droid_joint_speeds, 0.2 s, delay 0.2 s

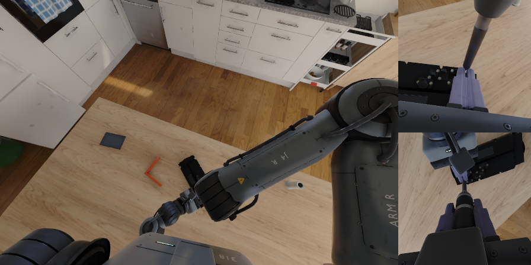R joints 103 4 -108 140 -69 -5 101, 206 -32 272, 0 1 -100, 85 53 1, 30. L joints -56 -8 -12 124 -32 -32 150, 196 -19 115, 48 -62 -61, -79 -61 0, 2. Torso joints 673. Base. Head 10 68. Camera 216 10 861, 37 7 -93, 18 -98 0

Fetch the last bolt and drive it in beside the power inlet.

[0.00, 0.00, 0.00, 0.00, 0.00, 0.00, 0.00, 0.99, 0.02, 0.00, 0.01, -0.04, 0.00, 0.02, -0.01, 1.00, 0.000, 0.000, 0.000, 0.00, 0.00, 0.00]
